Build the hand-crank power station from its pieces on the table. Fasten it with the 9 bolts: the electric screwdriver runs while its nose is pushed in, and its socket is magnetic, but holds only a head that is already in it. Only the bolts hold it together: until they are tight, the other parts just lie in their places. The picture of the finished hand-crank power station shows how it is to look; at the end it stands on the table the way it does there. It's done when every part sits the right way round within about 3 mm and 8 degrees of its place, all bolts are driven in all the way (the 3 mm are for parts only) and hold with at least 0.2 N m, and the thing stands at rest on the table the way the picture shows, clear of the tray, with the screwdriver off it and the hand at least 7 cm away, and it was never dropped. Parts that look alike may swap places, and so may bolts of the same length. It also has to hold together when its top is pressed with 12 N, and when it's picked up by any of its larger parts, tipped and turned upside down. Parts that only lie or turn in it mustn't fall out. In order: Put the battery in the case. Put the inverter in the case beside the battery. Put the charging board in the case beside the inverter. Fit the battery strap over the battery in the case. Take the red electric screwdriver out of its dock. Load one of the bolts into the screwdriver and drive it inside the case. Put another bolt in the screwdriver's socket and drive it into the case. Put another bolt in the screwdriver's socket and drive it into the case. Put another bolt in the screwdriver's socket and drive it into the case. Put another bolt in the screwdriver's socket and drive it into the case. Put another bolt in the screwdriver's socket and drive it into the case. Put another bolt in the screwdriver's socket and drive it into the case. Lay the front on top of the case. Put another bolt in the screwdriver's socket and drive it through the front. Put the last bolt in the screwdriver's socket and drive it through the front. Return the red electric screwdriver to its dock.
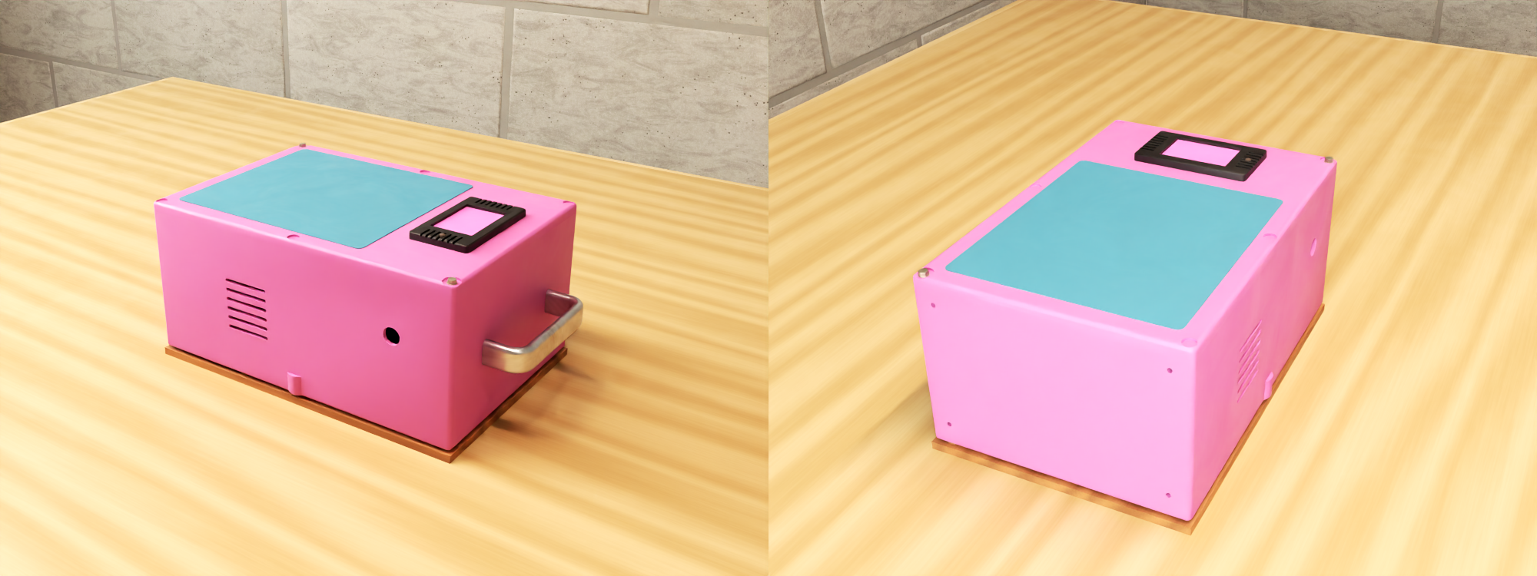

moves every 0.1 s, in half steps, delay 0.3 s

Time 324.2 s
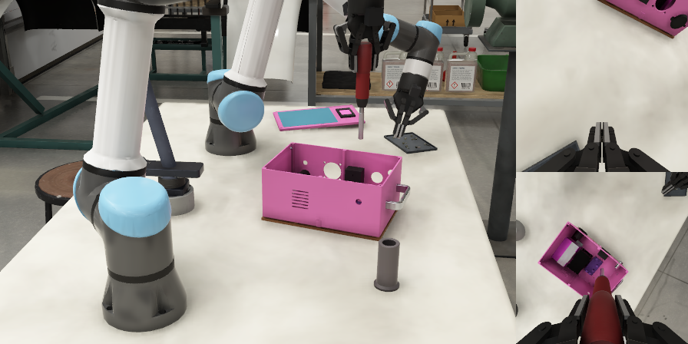C522 R554584620500600500597500523037 L591652696469588463405470509001

R498514568502518501500 L483492477500472523500
R499524538502510501500 L483494477500472523500
R499526515 L481494476499472525500
R501514503 L481494476501474526500
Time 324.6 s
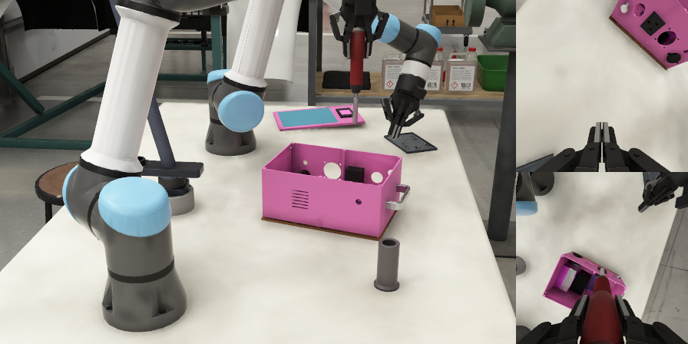C522 R553584640500600500600500505037 L587650691464582455411455489001

L482492474501474526500
L482494474501474526500
L483494477501474526500
L485494477503476527500
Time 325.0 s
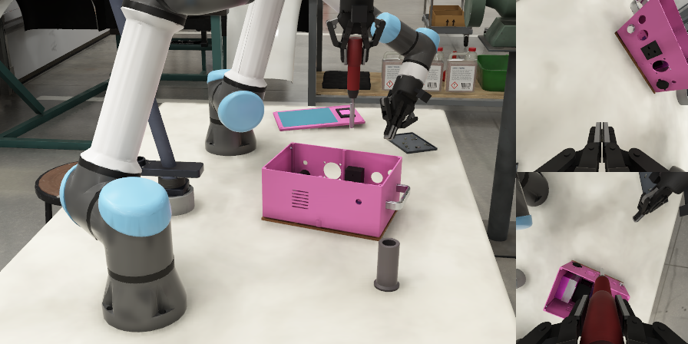C522 R553588643500600501600500502037 L583649685459575448426440471001

L484494479503476527500
L484492479503476527500
L482492479505476527500
L483492477505478527500
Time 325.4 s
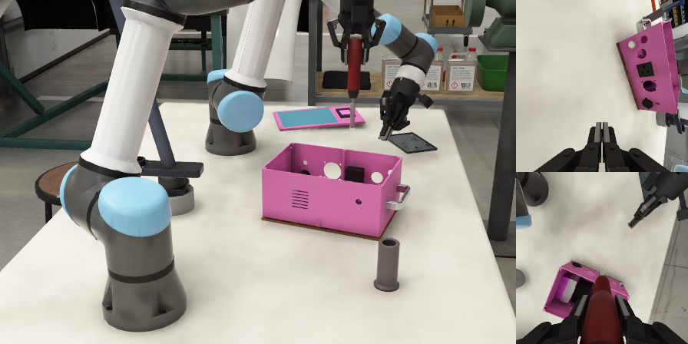C522 R553588643500600501600500502037 L579648680456568441446427457001

L483494477503478527500
L483494477504478529500
L483492477504478529500
L483492477504480529500
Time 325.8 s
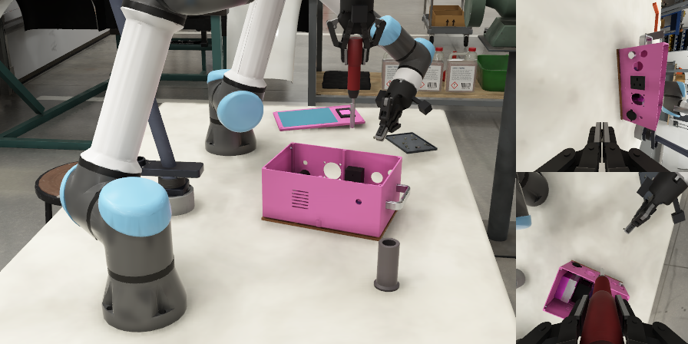C522 R553588643500600501600500502037 L576646675454560435471420447001

L482492479504480529500
L482494479506480530500
L485494477506480530500
L485494477506482530500
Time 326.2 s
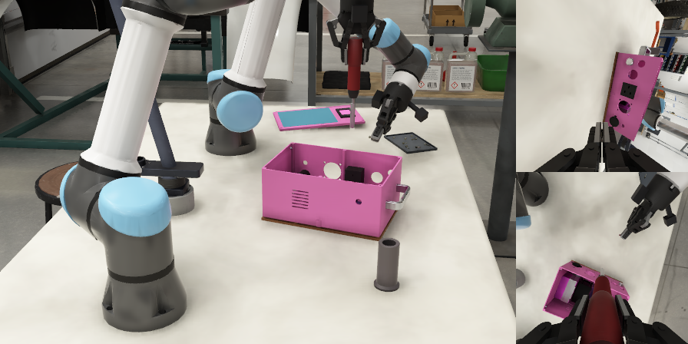C522 R553588643500600501600500502037 L572645669452552429499419441001

L484494479506482530500
L484494479506482530500
L484492479505482532500
L484492479505482532500
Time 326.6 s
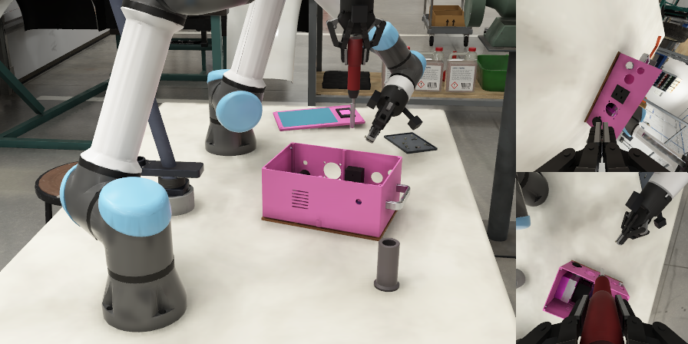C522 R553588643500600501600500502037 L568643664452545424526425439001

L484494479505482532500
L484494479508484531500
L485494477507484533500
L485494477505484532500
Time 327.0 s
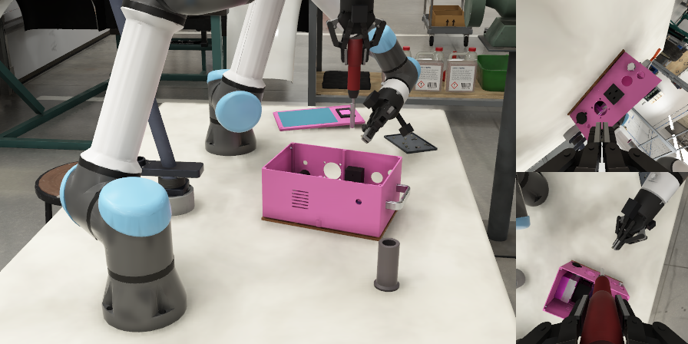C522 R553588643500600501600500502037 L565642660453537420551437442001

L484494479505486532500
L484492479505486532500
L482492479507486533500
L484494479507486533500
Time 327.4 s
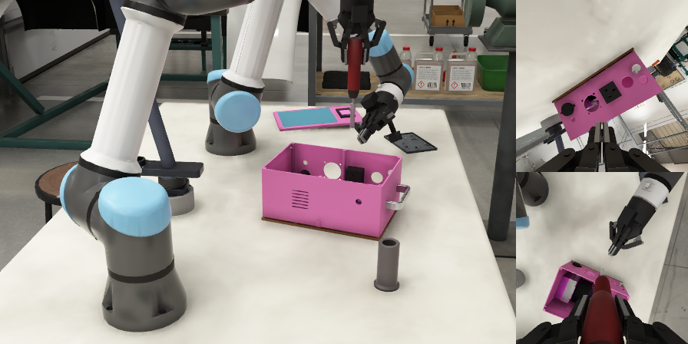C522 R553588643500600501600500502037 L561640655455529416571455446001

L486494480507486533500
L484494479506486534500
L485494482506486530500
L490496486504490523500
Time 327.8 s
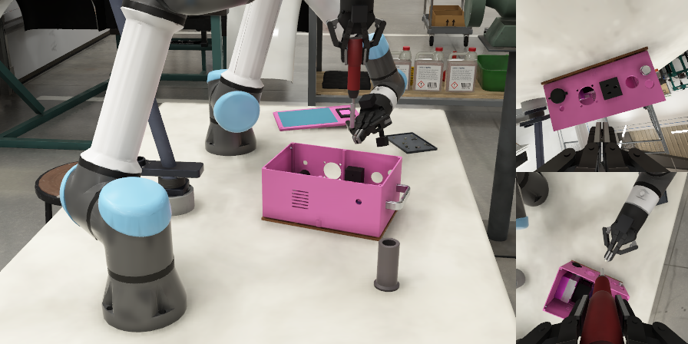C522 R553588643500600501600500502037 L558639650458523412585477453001

L493496489503494516500
L496498494501496509500
hold
hold
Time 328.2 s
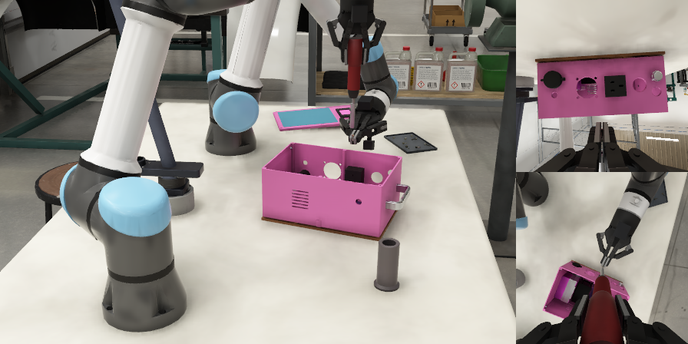C522 R553588643500600501600500502037 L555638646461518410592498460001

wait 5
R502502501
R502512501
R502518501
R502516501
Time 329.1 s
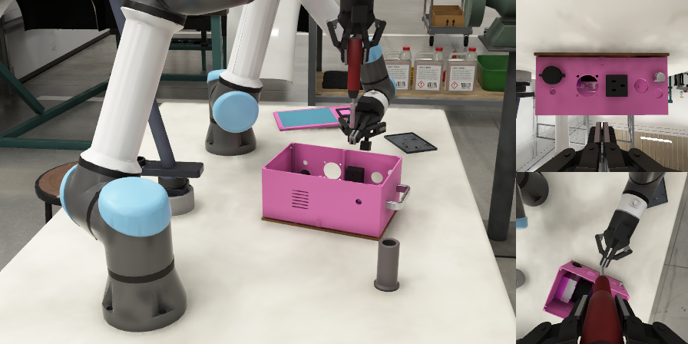C522 R553588643500600501600500502037 L555638646462517409592500461001

R500512500500480500500 L500498500
R500506500500444500500
R500502500500418500500
R500500500500410500500
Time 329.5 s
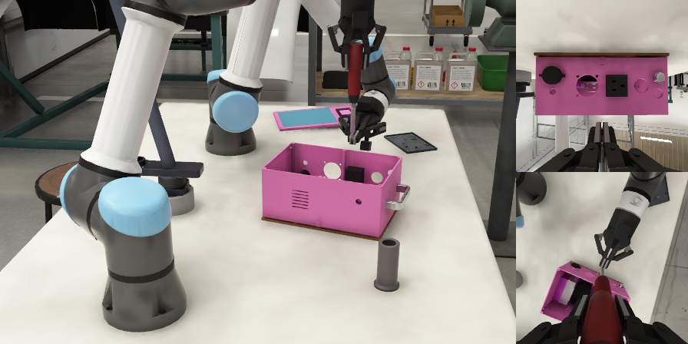C522 R554592643500600501600500504037 L555638646462517409592500461001

R500500500500408500500
R500500500500410500500
R500500500500408500500
R500500500501410498500
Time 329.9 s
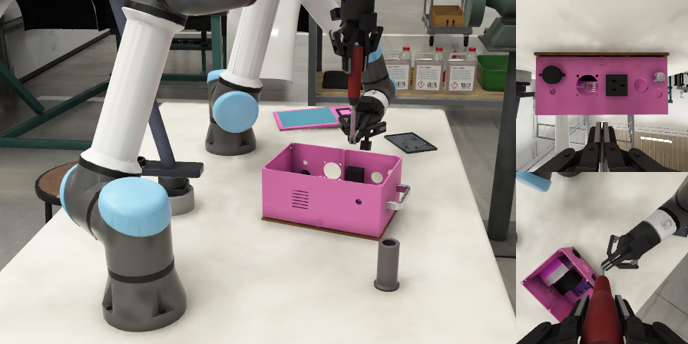C522 R554592643499600500579500561037 L555637646462517409592500461002

R498498499500410500500
R500498500500438500500
R500500500500508500500
R500502500500568500500
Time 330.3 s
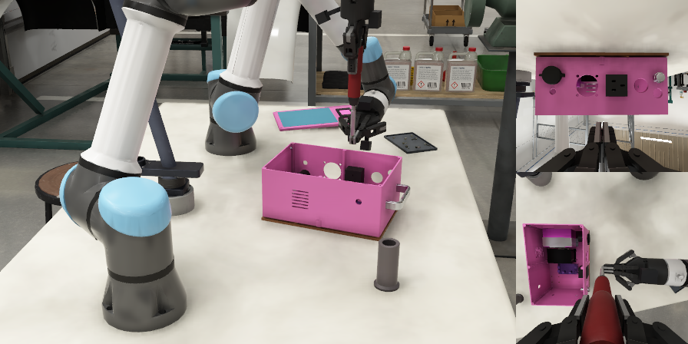C522 R554592643500600500522500598037 L555637646462517409592500461002

R502500501500590500500
R502498501500590500500
R502498501501592498500
R500498500501590498500
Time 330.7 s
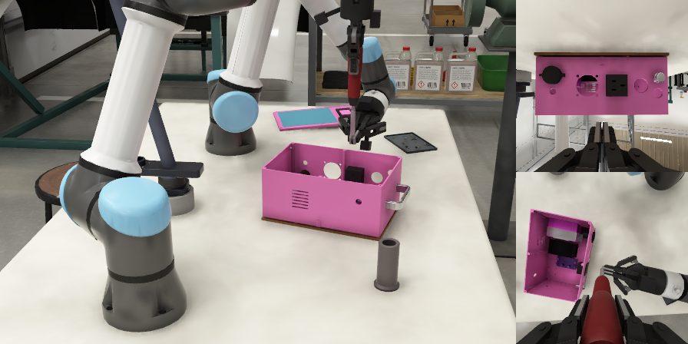C522 R554593643499600500537501593037 L555637646462517409592500461001

R500498500501590498500
R500498500501592498500
R502498501500580500500
R500498500500534500500
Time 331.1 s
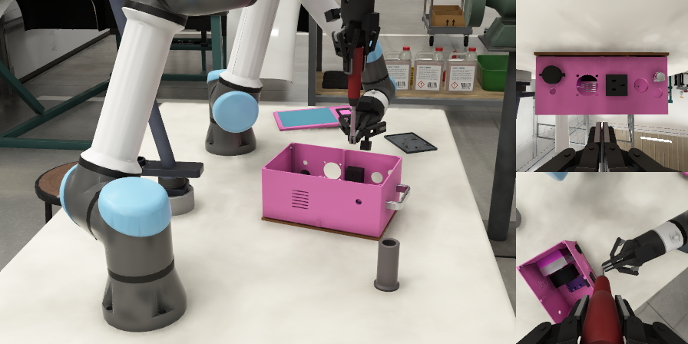C522 R554593643499600500588500547037 L555637646462517409592500461001

R500500500501492498500
R500500500501476498500
R500500500500476500500
R500498500500484500500
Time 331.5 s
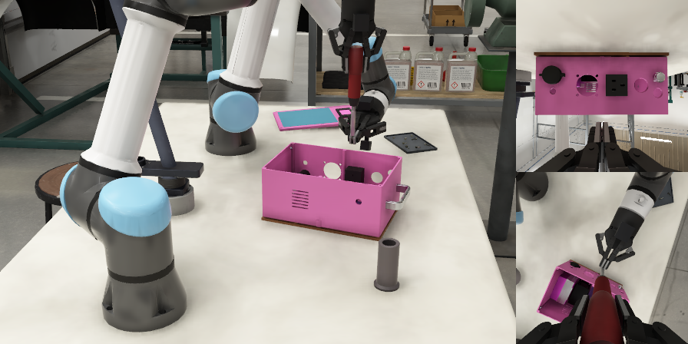C522 R554593643500600501600500508037 L555637646462517409592500461001

hold
hold
hold
hold
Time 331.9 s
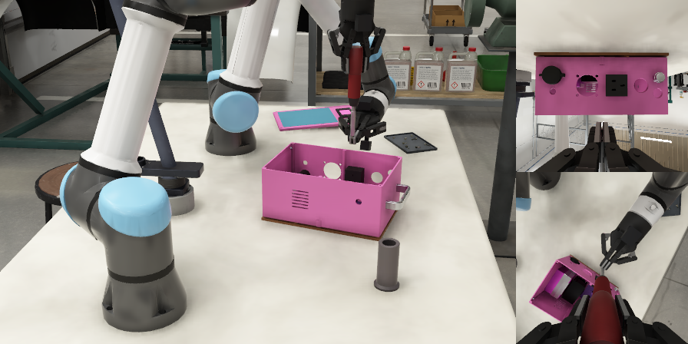C522 R554593643499600500598500522037 L555637646462517409592500461001

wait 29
L500500500500500500514
L500500500500500500503
R500494500 L502500507
R496474499 L510498525501502498500
R486462493500498500500 L523496543504502495500
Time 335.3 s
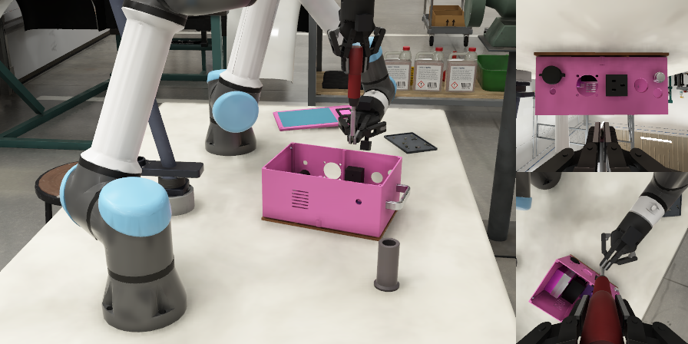C522 R554593643500600500598500522037 L555637646462517409592500461018

R459470478500494500500 L533502555512506490500
R434486465500490500500 L537510561519510484500
R420496457500488500500 L537514561525512479500
R416500456500488500500 L537516556525512477505
